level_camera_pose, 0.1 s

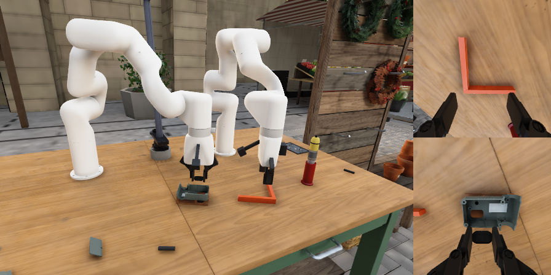R -17 390 718, 0 100 0, -100 0 7, 33. L 223 388 726, 0 100 0, 7 0 100, 80. Camera 480, 1 33 94, 100 -3 0
R496597429500600500400500507033 L556597432500600500507500600080

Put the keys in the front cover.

R495601426500600500400500507025
